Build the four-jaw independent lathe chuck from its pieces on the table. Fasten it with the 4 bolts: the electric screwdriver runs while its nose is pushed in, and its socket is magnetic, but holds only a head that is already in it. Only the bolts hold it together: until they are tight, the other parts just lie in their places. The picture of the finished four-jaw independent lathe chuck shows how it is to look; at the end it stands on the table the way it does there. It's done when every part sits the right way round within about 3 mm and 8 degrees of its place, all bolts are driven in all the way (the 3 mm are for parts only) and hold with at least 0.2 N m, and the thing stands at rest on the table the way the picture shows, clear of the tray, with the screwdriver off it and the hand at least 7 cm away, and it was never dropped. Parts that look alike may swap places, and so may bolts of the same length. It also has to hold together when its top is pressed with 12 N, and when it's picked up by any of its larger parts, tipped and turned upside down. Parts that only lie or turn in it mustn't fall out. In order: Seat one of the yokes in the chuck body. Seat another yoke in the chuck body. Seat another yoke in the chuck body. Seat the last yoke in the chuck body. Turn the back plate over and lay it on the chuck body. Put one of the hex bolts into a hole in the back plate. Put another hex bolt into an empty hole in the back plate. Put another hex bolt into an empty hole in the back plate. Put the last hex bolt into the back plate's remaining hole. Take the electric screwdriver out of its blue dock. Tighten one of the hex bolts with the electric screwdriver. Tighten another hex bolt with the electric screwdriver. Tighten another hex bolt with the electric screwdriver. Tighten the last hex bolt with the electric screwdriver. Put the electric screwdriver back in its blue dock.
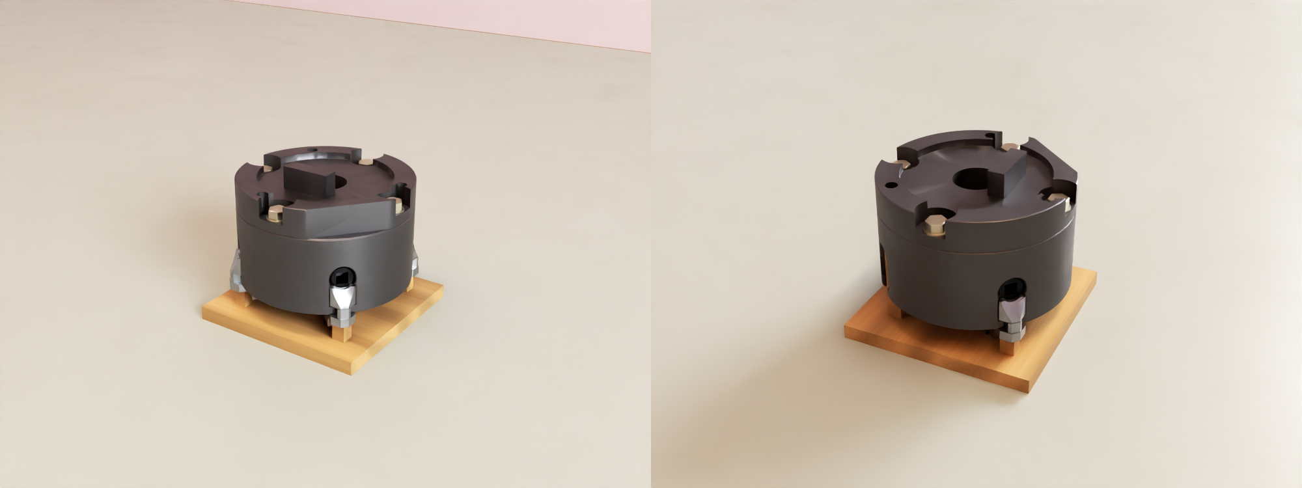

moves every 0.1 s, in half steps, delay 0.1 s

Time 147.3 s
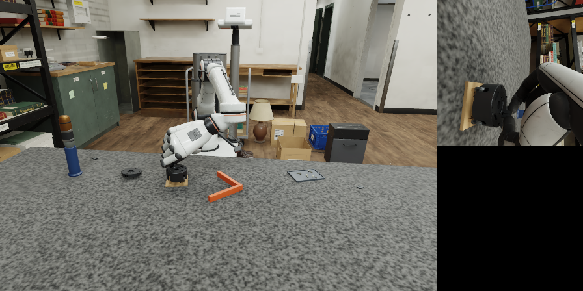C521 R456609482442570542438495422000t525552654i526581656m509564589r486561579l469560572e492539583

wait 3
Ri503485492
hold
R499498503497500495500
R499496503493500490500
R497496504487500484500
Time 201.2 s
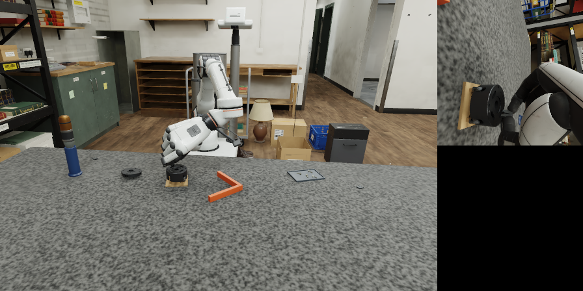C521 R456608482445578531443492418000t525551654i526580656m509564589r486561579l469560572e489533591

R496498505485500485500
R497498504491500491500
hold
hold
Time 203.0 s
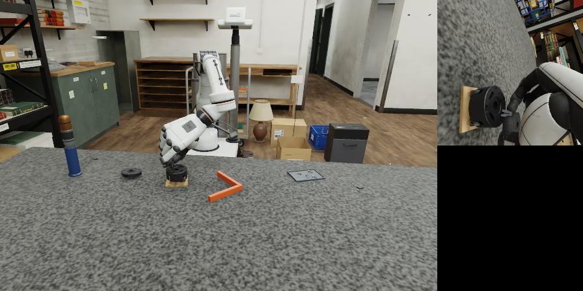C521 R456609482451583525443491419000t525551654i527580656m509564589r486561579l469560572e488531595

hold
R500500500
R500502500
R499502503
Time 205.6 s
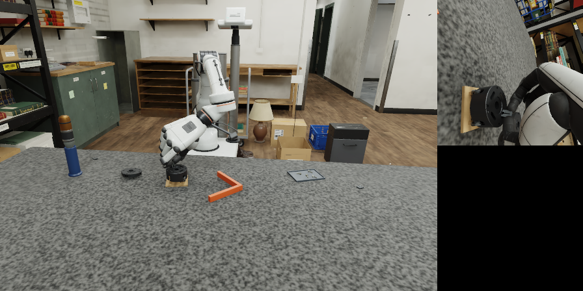C521 R456609482451584525443491419000t525551654i527580656m509564589r486561579l469560572e488531595

hold
hold
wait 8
R498502501502504499500
R498502501504508498500
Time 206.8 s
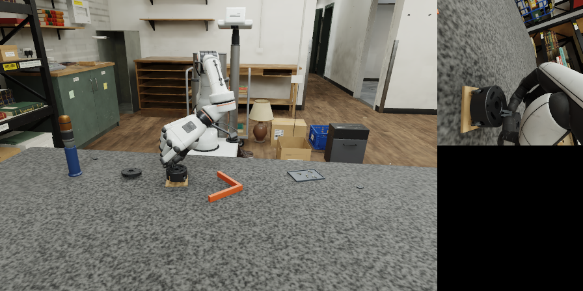C521 R456609482452584526442491419000t526551654i527580656m509564589r486561579l469560572e488531595

R496502502504508498500
hold
R497502504
R497500504
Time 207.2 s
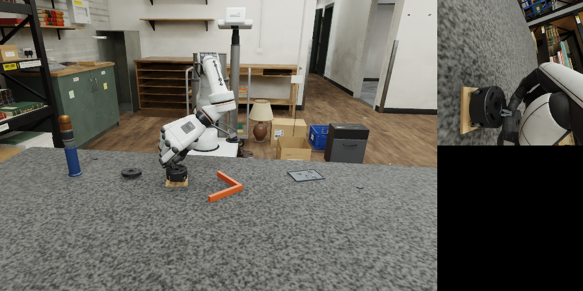C521 R456609482453584529439493421000t526551654i527580656m509564589r486561579l469560572e488532593

hold
R497502504
R497502504501500502500
R497500504503500505500
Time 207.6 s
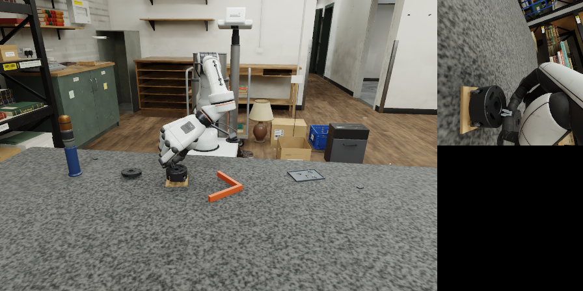C521 R456609482453583529439493421000t526551654i527580656m509564589r486561579l469560572e488532593

R499500503506498506500
R498502501506494508500
R498502501506492508500
R501502502506494508500
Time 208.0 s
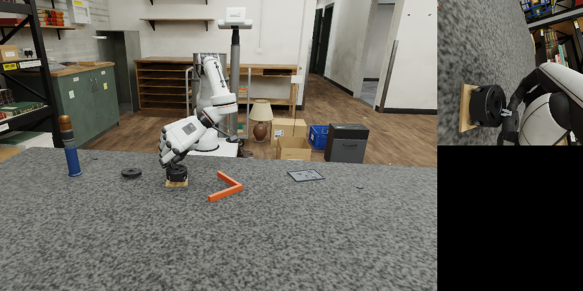C521 R455609482448580530442493419000t526551654i527580656m509564589r486561579l469560572e489533592

R501502502506500506500
R502502504505508504500
R500502504505512504500
R499502503505514504500
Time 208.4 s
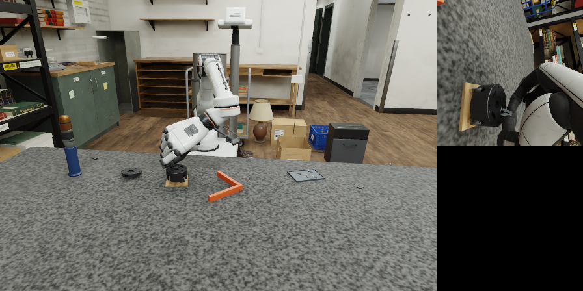C521 R456609482446577535440494421000t526551654i527580656m509564589r486561579l469560572e490535588

R498502501505510504500
R497502499505502504500
R498500501505496504500
R499500503503492505500
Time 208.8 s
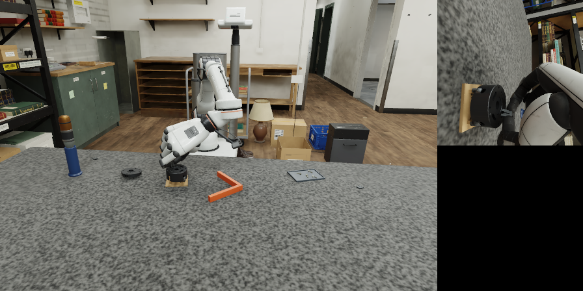C521 R456609482445574539437494423000t526551654i527580656m509564589r486561579l469560572e491537586

R500500504502494504500
hold
hold
hold
hold
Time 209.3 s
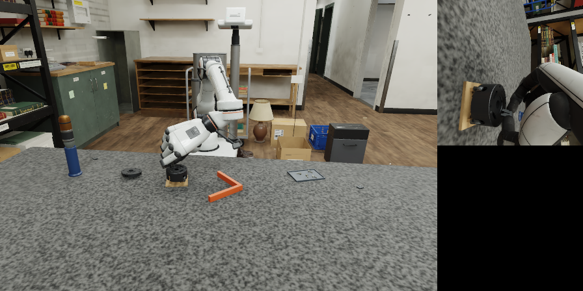C521 R456609482443573538440494421000t526551654i527580656m509564589r486561579l469560572e491537586

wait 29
R497500504
R497500504500502500500
R497500504500504500500
R497500504500504500500
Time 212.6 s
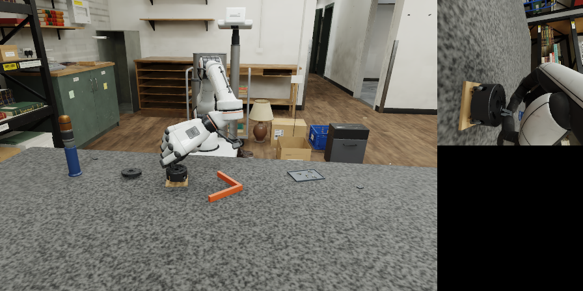C521 R455609482443573538439494421000t526551654i527580656m509564589r486561579l469560572e491537586

R496500502501502502500
R496500502502498504500i501486492
R498500501504496503500
R499500503504496503500
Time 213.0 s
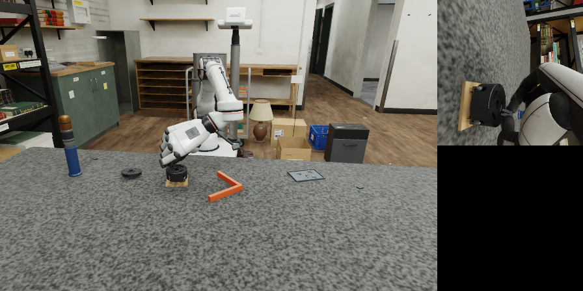C521 R455609482442572539439494421000t527551654i526580656m509564589r486561579l469560572e491537585

R501498502502498504500
R501498502502502504500
R501500502505502504500
R498502501505502504500
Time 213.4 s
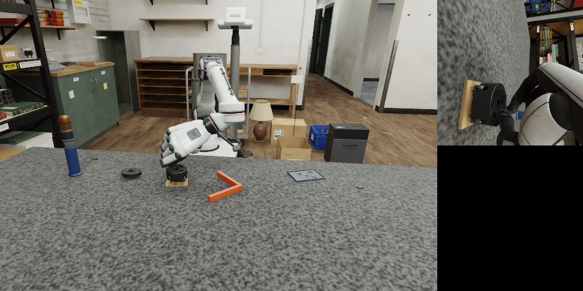C521 R455609483440569541439494421000t527551654i526580656m509564589r486561579l469560572e492538584

R498500501
hold
hold
Rt501514494
hold
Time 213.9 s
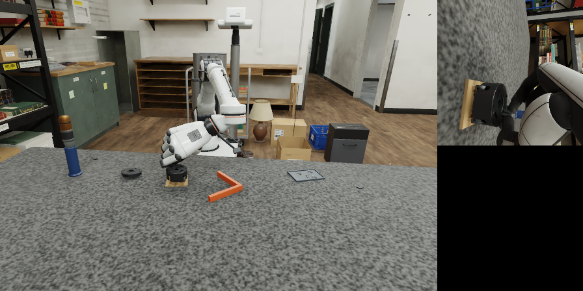C521 R455609482440568542439494421000t527551654i526580656m509564589r486561579l469560572e492539583

hold
hold
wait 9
Rt501514494
hold
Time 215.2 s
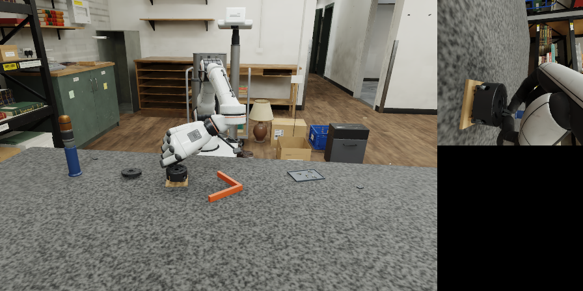C521 R455609482440568542439494421000t527551654i526580656m509564589r486561579l469560572e492539583

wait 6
Rt501514494
hold
Ri503486492
hold
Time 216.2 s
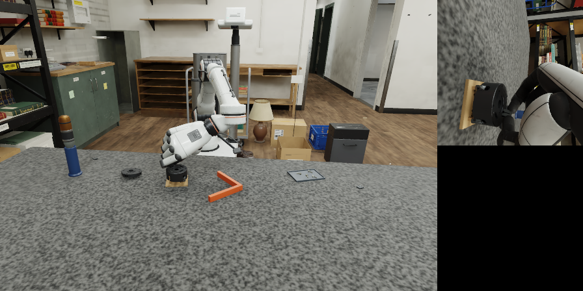C521 R455609482440568542439494421000t526551654i526580656m509564589r486561579l469560572e492539583

hold
hold
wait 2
R500500500504500503500t501514494
R502502499507500510500
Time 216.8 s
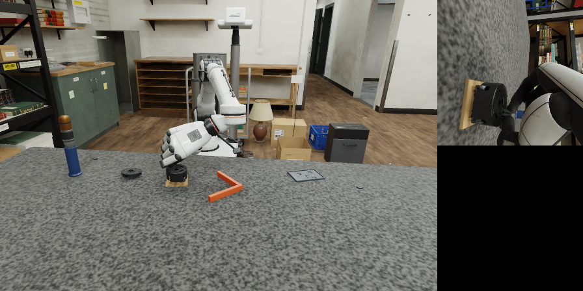C521 R455609482440568542439494421000t526551654i526580656m509564589r486561579l469560572e492540583

R502502499512500514500
R502502499512500514500
R504502498511500512500
R504502500511500512500
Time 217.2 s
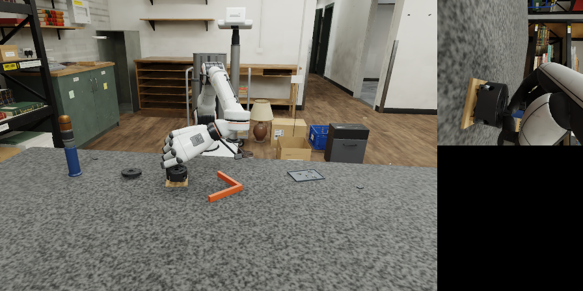C521 R456609482434558547439495421000t525551654i526580656m509564589r486561579l469560572e495544578

R503502501509500509500
R502500499506500506500
hold
R500500500499500498500
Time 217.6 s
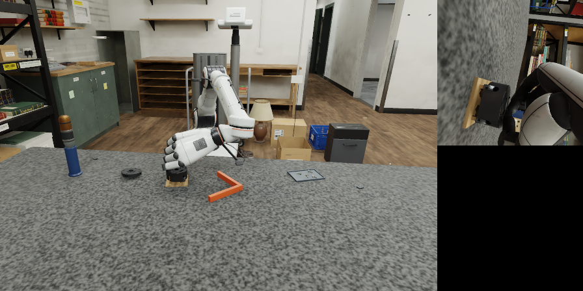C521 R456609482430552550440495420000t525551654i526580656m509564589r486561579l469560572e496546576

R499498503497500495500
R499498503494500494500
R497498504494500494500
R497500504494500494500
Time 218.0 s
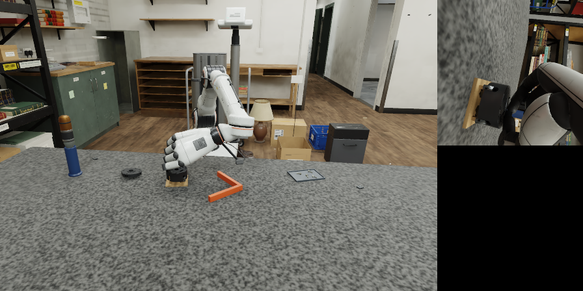C521 R456609482432555549439495421000t525551654i526580656m509564589r486561579l469560572e495545577

R497500504494500494500
R499498503t502513494
hold
hold
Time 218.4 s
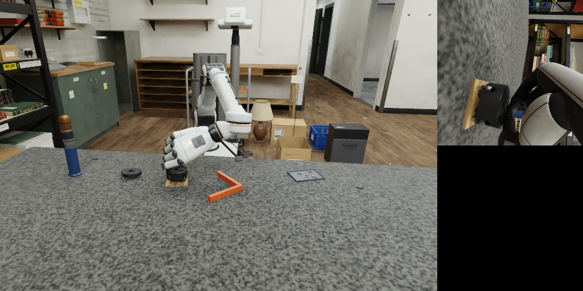C521 R456609482434559547439495421000t525551654i526580656m509564589r486561579l469560572e494544578

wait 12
Rt503514494
hold
hold
hold
hold
hold
hold
hold
hold
Rt503513494
hold
hold
hold
hold
hold
hold
Rt502509496i502491495
Rt500502499i500498499
Rt500499500i500501500
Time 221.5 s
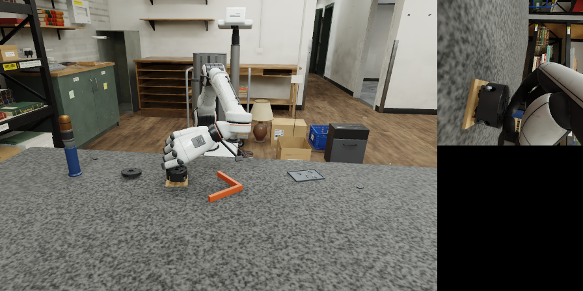C521 R456609482434559547439495421000t525551654i527581656m509564589r486561579l469560572e494544578

Rt500498500
Ri500500499
hold
Rt501498500i500501499
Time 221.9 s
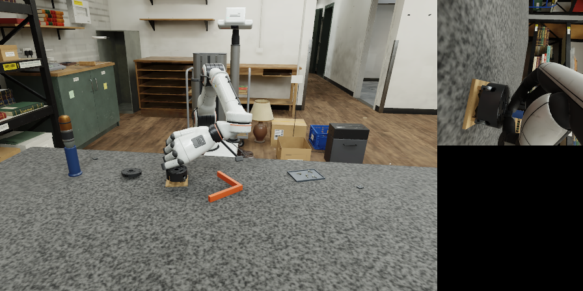C521 R456609482434559547439495421003t524549654i526583657m509564589r486561579l469560572e494544578

Ri500502500
Rt501497500
hold
Rt501496500i500502500m500500501r500500501l500500501
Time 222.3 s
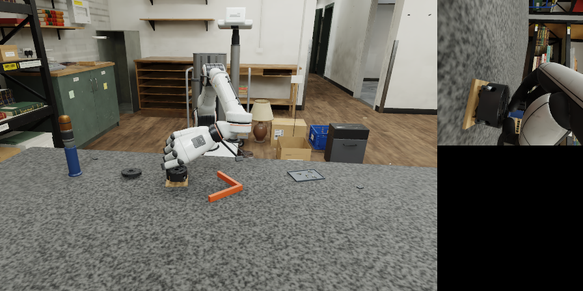C521 R456609482434559547439495421005t525548654i526584656m509564589r486561579l469560572e494544578

Rt501497501
R499496503
R499494503
R499492503t500498501
R496486502496500497500t499501500i499501500m500499504r500498504l501498503
